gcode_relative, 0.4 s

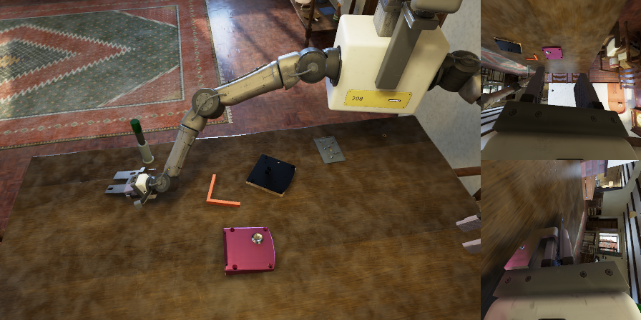R 328 -880 60, 1 -93 -37, -5 -37 93, 3. L 565 156 333, 0 -64 -77, 99 -11 9, 52. Base. Camera 986 -371 1095, -63 -7 -77, -10 100 -1

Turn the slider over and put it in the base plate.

T1 G91 G1 X8.3 Y50.3 Z-1.0 A0.0 B0.0 C0.0 S0.4
